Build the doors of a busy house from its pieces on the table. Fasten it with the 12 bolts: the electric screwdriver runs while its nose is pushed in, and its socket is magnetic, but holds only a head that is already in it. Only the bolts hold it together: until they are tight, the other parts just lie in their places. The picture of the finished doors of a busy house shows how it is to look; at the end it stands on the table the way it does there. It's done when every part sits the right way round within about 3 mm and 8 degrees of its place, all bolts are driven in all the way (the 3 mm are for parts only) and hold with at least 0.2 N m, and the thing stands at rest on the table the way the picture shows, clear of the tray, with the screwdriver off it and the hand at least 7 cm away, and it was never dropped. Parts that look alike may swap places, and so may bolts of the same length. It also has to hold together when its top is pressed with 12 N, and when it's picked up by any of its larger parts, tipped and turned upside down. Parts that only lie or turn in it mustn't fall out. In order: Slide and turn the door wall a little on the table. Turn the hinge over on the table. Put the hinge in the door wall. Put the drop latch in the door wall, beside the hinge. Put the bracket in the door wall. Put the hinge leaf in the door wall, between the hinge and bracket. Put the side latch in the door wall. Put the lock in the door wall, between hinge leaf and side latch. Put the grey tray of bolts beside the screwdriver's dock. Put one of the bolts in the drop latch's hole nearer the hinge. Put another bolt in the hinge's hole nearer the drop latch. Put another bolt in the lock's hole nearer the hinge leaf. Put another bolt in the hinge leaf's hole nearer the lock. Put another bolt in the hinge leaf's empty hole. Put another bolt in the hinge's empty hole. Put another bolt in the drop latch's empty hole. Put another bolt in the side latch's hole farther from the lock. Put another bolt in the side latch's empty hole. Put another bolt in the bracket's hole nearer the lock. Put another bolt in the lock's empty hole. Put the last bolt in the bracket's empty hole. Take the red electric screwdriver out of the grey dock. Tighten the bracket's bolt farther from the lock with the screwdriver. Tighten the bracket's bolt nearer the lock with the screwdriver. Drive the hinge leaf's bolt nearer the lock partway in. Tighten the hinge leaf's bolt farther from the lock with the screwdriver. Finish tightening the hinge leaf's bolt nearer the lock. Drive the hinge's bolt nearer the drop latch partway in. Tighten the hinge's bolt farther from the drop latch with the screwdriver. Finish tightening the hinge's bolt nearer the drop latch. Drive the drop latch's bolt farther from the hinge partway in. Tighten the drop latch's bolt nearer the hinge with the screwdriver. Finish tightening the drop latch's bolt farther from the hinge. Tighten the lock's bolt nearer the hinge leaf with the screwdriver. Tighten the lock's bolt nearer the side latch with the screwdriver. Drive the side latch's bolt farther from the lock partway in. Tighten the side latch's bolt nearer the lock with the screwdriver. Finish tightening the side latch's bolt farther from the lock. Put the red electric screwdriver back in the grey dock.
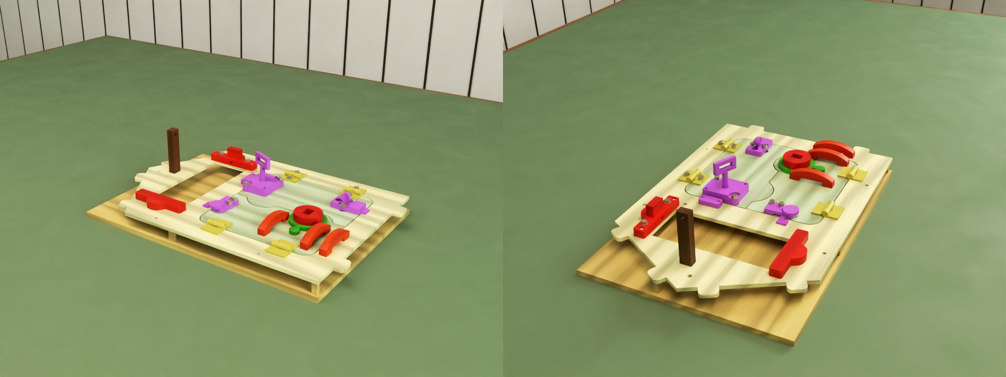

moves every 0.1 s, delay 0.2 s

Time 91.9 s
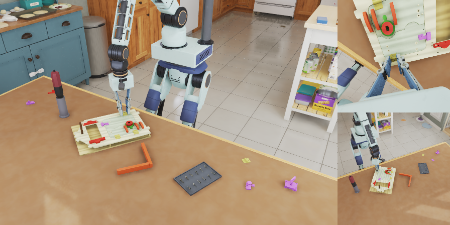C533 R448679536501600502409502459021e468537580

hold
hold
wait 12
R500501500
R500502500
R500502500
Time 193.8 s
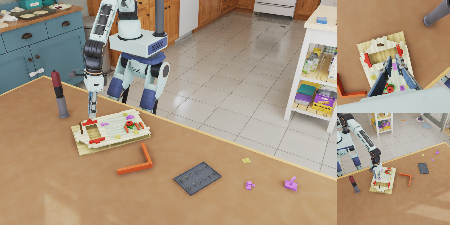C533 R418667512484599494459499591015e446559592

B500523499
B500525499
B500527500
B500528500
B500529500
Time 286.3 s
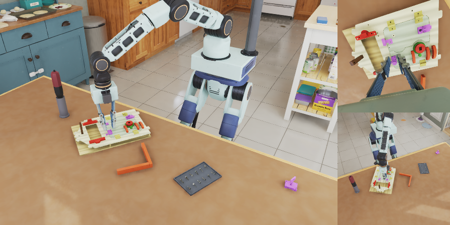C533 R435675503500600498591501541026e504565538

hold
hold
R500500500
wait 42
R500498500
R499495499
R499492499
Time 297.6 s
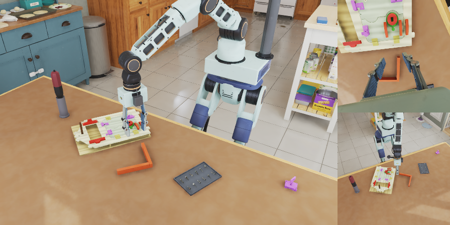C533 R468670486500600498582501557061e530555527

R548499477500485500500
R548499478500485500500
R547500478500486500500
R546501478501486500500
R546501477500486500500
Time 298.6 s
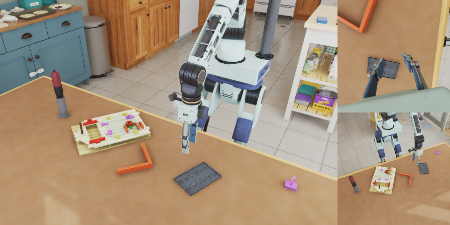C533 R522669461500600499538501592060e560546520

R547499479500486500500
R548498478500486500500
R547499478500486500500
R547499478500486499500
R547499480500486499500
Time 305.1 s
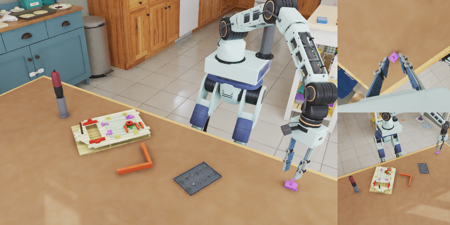C533 R603670428492599492444502583020e597562512

R506506501499495503500
R504506500499497502500
R502507500
R500506500
hold
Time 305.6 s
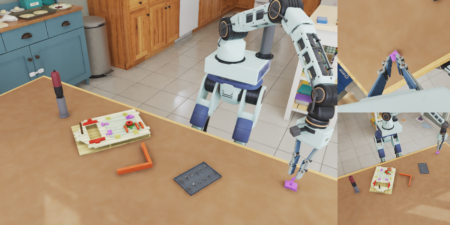C533 R606673429488599489437501578016e601563512

hold
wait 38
R500502500
R500505500
R500506500
R500505499
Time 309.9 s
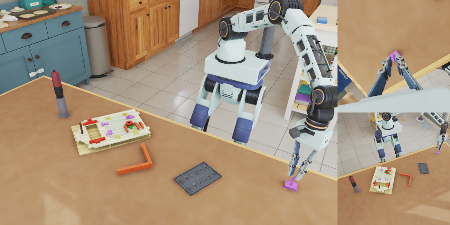C533 R605674429488599489437501578016e601564512

R500504500
R500504500
R499505500
R499504499
R499502500
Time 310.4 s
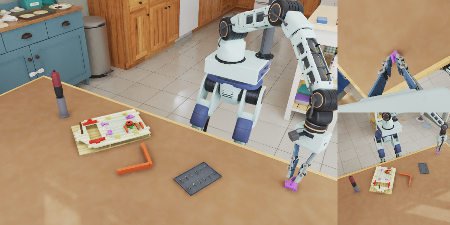C533 R605677429488599489437501578016e601565511

hold
R500500500500500501484
hold
hold
hold
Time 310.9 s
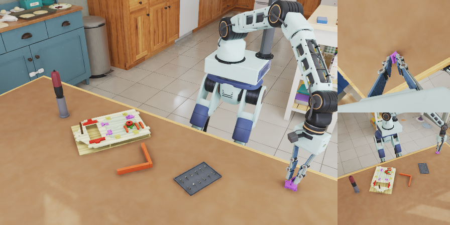C533 R605678428487599489437500578016e601566511

hold
hold
hold
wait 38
R500496500
R499491500
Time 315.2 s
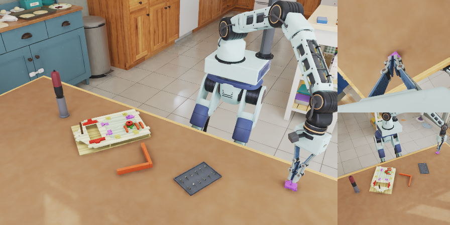C533 R605678428487599489437500578004e601566511

R493486503500501500500
R485483507500502500500
R474483513500503499500
R463485519501504499500
R457488523501505500500
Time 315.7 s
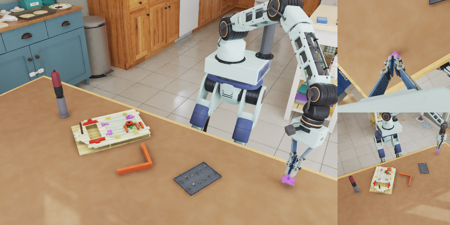C533 R601672430487599489439501579004e600561513

R456490524501506500500
R455492524501506500500
R456494524501505500500
R456495524500505500500
R454494525500505500500
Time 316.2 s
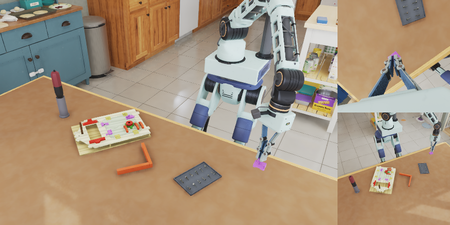C533 R574666444487599491448501585004e587545521

R453494524501505500500
R453495523501505501500
R454496523501505501500
R454496524500505500500
R454496524500506500500
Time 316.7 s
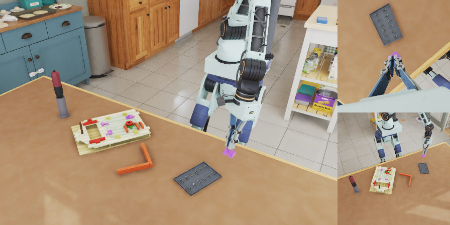C533 R551663456486599492455501589004e578538526

R455497524501506500500
R456497523501505500500
R455498523500505500500
R454498523500505501500
R453497523500505501500
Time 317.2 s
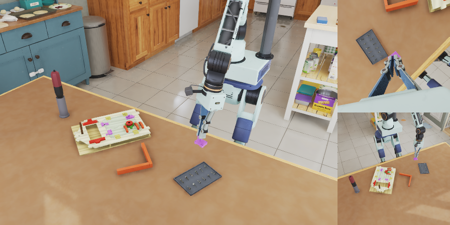C533 R524661470486599494465501594004e564533532

R453498522500505500500
R454500522500505500500
R456501522500505501500
R456500522500506501500
R455500522500506501500
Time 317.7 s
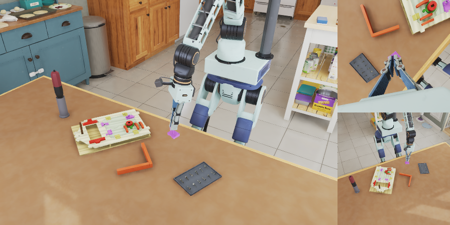C533 R501660481486599495473501596004e554533535

R455501522500505500500
R454500523500505500500
R454500524500505501500
R453500524500505501500
R454501524500505501500
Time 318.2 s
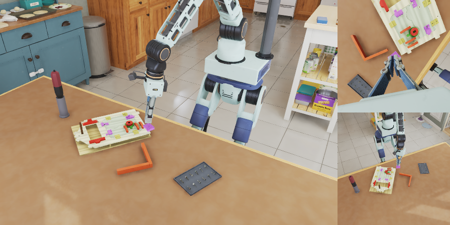C533 R476661493485599497484501599004e541536538

R455502524500505501500
R455503523500505501500
R456504522500505501500
R458504522500505501500
R464505520500504501500
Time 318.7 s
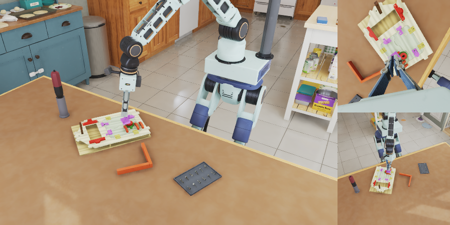C533 R448662507484599498494501600004e525544542

R470506516499504501500
R478508511
R484509508500502501500
R491510505
R496510502
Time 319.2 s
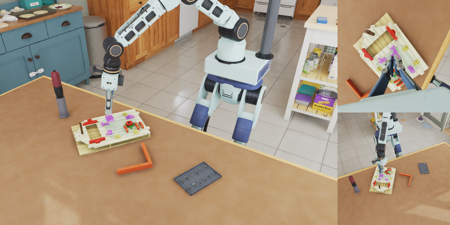C533 R434665515484599499500501600004e516551544

R499507500
hold
hold
hold
hold
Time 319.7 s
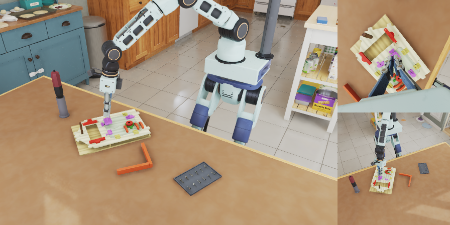C533 R432669515483599499501501600004e514554544

R500500500500500499500
hold
R500500500
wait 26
R499502500
R499504500
R499505500
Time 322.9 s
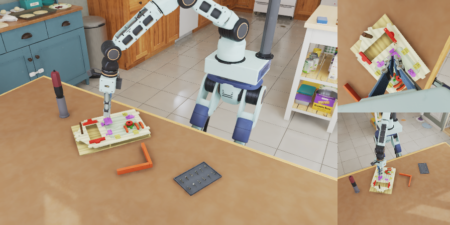C533 R432669515484599499501501600004e513554544

R499504499501500500500
R499503499
hold
hold
hold
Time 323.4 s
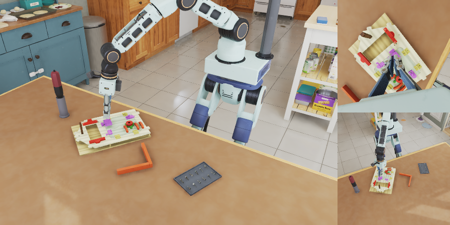C533 R431671515484599500501500600004e513556543

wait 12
R501501501500499501500
hold
hold
hold
hold
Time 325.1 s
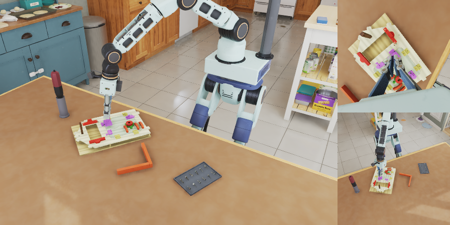C533 R432671515483599500500500600004e513556543

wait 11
R500502500
R500503500
R500503500
hold
hold
hold
R500502500
hold
hold
hold
hold
hold
hold
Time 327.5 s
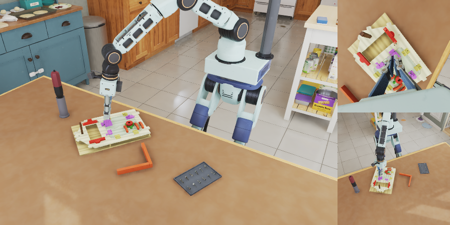C533 R432672515483599500500500600004e513556543

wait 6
R500501501
R499501501
hold
R500501500
hold
hold
R501501499
hold
R501501498
hold
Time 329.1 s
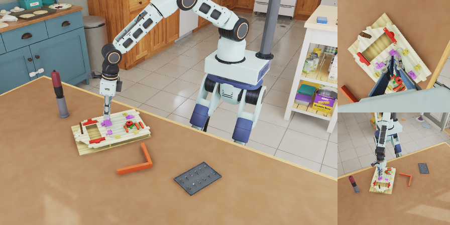C533 R432672515483599500500500600004e513556543

hold
hold
R500501500
hold
hold
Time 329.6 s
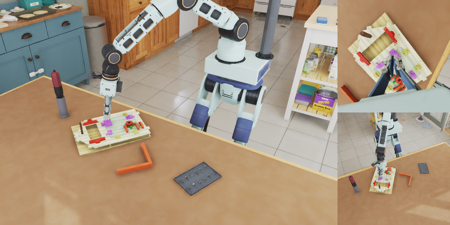C533 R432672515483599500500500600004e513556543

R500501501
hold
R501501502
hold
R500501501
R499501500
R498501500
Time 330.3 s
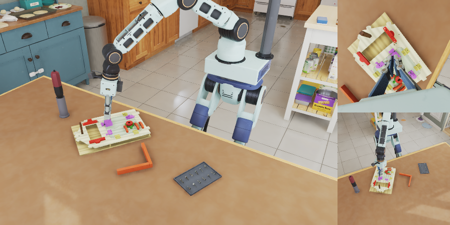C533 R432672515483599500500500600004e513556543

R498501499
R498500499
hold
R498501500
R499501500
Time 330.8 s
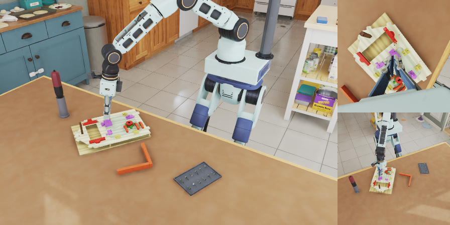C533 R431672515483599500500500600004e513556543

hold
R501501500
hold
R501500501
hold
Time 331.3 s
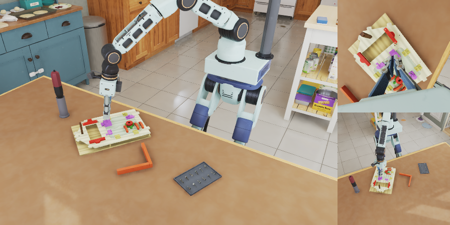C533 R431672515483599500500500600004e513556543

R500500500
hold
hold
hold
hold
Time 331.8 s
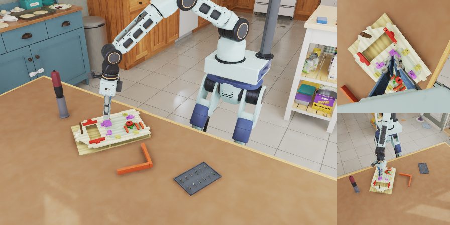C533 R432672515483599500500500600004e513556543

hold
hold
hold
hold
hold
hold
hold
R500501500
hold
R500501500
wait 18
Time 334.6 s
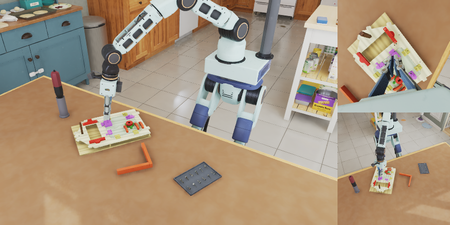C533 R432672515483599500500500600004e513556543

hold
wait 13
R500500500500500500514
R500500500500500500506
hold
hold
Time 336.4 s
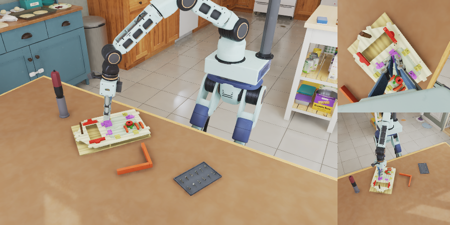C533 R432672515483599500500500600021e513556543

hold
hold
R500498500
R500495500
R501491500
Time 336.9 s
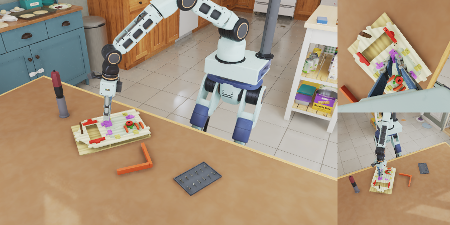C533 R432672515483599500500500600012e513556543

R502489500
R502489500
R502492500
R501495500
hold
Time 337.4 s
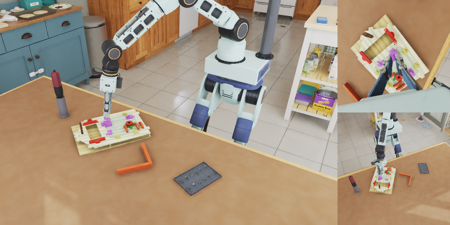C533 R432667515483599500500500600012e514553544

hold
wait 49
R500497500
R500492500
R504488497500499500540
R511486490500498499540
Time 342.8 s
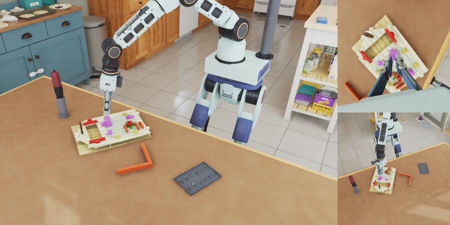C533 R432666515483599500500500600012e515553544

R520487481501496499540
R528490473501494498540
R535494467501492498540
R537498464502492498540
R538501463502492497540
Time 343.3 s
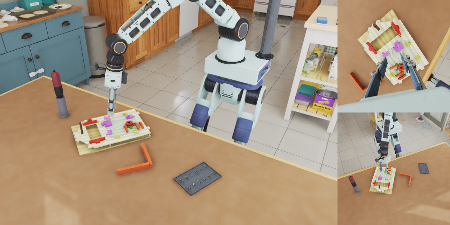C533 R442659506485599499492500600062e523547541

R537503463501492497531
R535504465501492497500
R536504465501492497500
R536505465500492498500
R537505465500492498500
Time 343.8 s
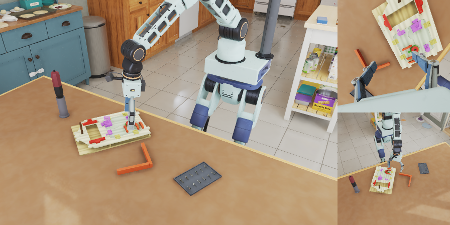C533 R461660488489599500478497598114e530547535

R536505465501492497500
R535505465501492497500
R535505466500492498500
R536505467500492498500
R536505466500492497500
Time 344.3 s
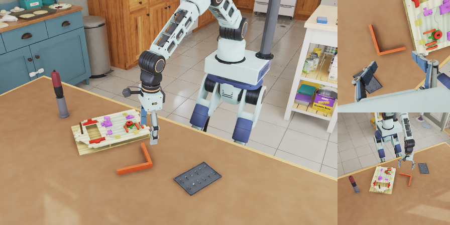C533 R483663467494600500462497593115e538551525

R536507465500492497500
R535508465500492498500
R535507466500492498500
R532506470499493498500
R527505476499495498500
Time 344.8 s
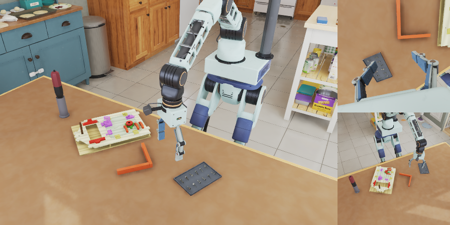C533 R503666448498600501448498586115e544559516

R521504482500496498500
R515503486499496498500
R511503489499497499500
R508502491
R506501494500499500500
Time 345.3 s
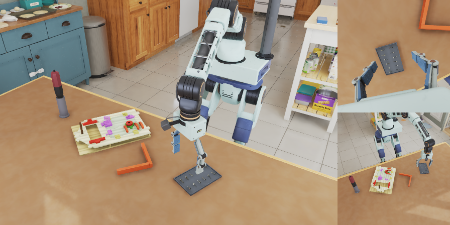C533 R515668438501600500441500581115e547565512

R502500497
hold
hold
hold
hold
hold
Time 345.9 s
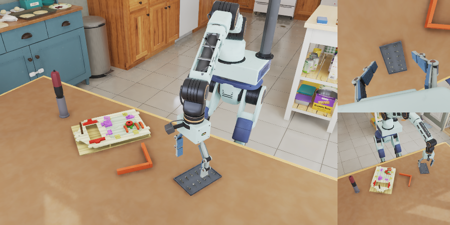C533 R517669435501600500440501580115e548567511

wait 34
R502503501
R504507502
R507514503
R511520505
R512523507500501499500
R511523506
